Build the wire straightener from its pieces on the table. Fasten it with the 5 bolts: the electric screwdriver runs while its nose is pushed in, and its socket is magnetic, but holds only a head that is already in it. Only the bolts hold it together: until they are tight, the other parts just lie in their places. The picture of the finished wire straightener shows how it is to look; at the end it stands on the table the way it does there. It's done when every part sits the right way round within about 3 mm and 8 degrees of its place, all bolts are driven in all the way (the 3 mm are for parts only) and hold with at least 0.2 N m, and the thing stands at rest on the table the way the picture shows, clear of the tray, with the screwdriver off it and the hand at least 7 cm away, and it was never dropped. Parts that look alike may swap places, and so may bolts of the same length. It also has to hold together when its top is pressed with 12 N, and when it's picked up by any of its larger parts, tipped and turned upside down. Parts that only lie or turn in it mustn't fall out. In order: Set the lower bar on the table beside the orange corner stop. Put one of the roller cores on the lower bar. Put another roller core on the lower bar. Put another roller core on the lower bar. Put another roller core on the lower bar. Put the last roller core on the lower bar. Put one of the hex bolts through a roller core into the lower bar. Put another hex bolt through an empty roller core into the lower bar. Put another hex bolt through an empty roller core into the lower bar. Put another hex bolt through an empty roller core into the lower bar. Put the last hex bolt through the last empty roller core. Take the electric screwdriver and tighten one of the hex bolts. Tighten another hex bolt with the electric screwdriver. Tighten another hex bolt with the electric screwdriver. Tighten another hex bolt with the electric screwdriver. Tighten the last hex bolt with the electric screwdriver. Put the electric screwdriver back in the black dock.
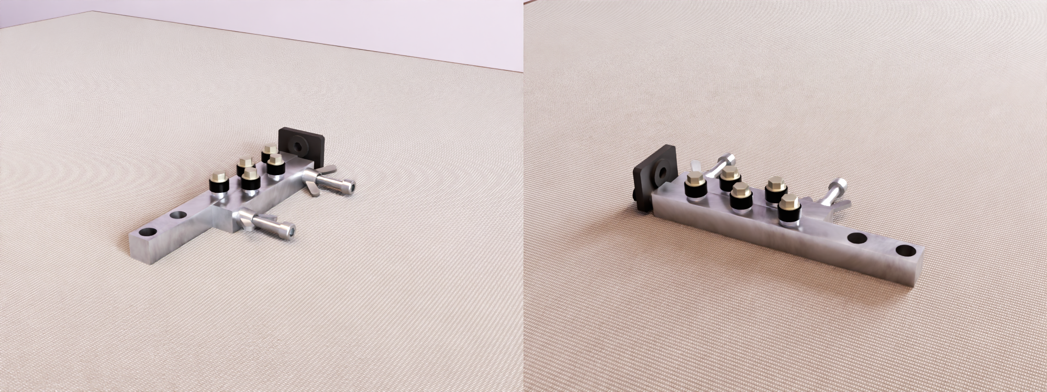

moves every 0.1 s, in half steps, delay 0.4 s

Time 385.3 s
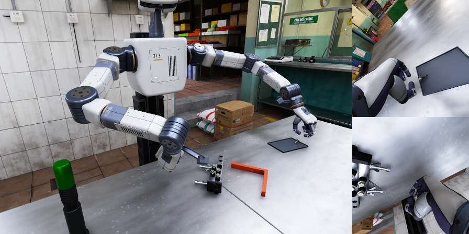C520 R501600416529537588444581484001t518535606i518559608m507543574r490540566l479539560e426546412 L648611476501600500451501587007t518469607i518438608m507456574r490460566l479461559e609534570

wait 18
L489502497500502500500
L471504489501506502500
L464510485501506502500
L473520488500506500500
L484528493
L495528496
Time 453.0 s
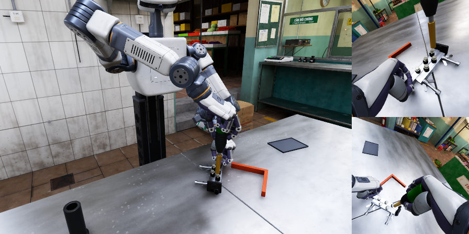C520 R534568397502599512597501476027t515526624i524567625m506571625r490543556l478542551e438485414 L541615426483596478424502565000t518458603i520448605m507455563r490457556l478459551e571587523

R503502496501498502500
R503502496503494501500
R503502496502488499500m499486495
R502502495501486497500
R502504495501484497500
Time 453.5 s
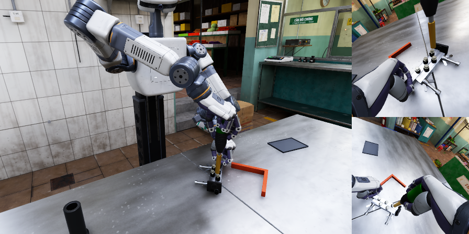C520 R534568397502599512597501476027t515526624i524567625m507571626r490543556l478542551e438485414 L541615426483596478424502565000t518458603i520448605m507455563r490457556l478459551e571587523

R502502495501482497500t502524492
R500502496502478499500
R500502496504478498500
R502502495503478496500
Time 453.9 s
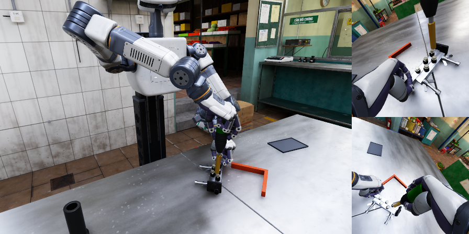C520 R534568397502599513599500484027t515526624i524567625m506571626r490543556l478542551e436490412 L541615426483596478424502565000t518458603i520448605m507455563r490457556l478459551e571587523

R502502495501478497500
R502502495501478497500
R502502495503480496500
R502502495504480498500
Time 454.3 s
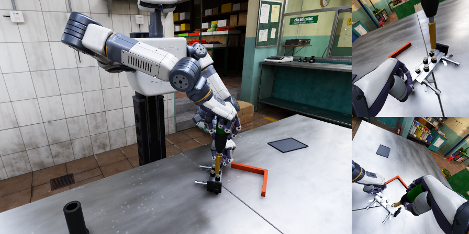C520 R533568397501599514600499499027t515526624i524567625m506571626r490543556l478542551e435497410 L541615426483596478424502565000t518458603i520448605m507455563r490457556l478459551e571587523

R502502495502478499500
R503504496501478497500t501524492
R503502496501482497500
R502502495502486499500
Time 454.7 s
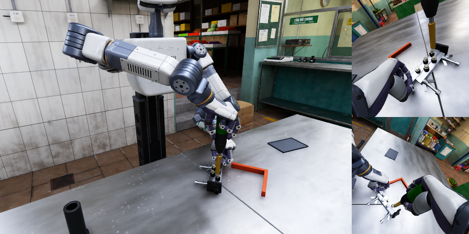C520 R533568396502599515599496515027t515526624i524567625m506571626r490543556l478542551e435503409 L541615426483596478424502565000t518458603i520448605m507455563r490457556l478459551e571587523

R502502495502486499500
R503504496502488499500
hold
R503500496500498500500
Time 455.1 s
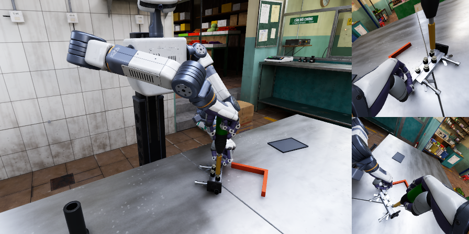C520 R533568396501599515595495529027t515526624i524567625m506571626r490543556l478542551e437506408 L541615426483596478424502565000t518458603i520448605m507455563r490457556l478459551e571587523

R502500495
hold
hold
hold
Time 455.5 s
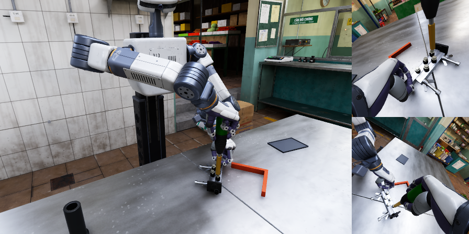C520 R533569396500599516593494536027t515526624i524567625m506571626r490543556l478542551e439508408 L541615426483596478424502565000t518458603i520448605m507455563r490457556l478459551e571587523

Ri498489497
hold
hold
hold
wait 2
